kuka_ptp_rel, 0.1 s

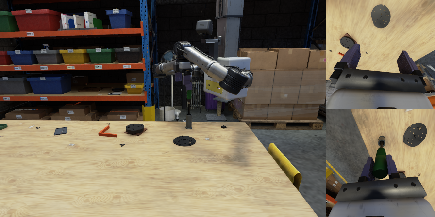R joints 91 10 -72 118 105 -98 141, 315 51 292, -14 8 -99, 50 87 0, 30. L joints 97 47 -66 111 106 -115 69, 448 226 377, 0 0 -100, 0 100 0, 94. Torso joints 259. Base. Camera 937 1258 583, -32 -90 -31, -94 35 -3

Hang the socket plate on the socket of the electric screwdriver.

R: PTP_REL {A1 0.97, A2 0.25, A3 -0.73, A4 -0.14, A5 0.57, A6 0.87, A7 -0.39}
R: GRIP(0.4)
L: PTP_REL {A1 -0.41, A2 0.19, A3 -0.13, A4 0.34, A5 -0.36, A6 0.33, A7 -0.06}
SET_torso({t1 4.2})
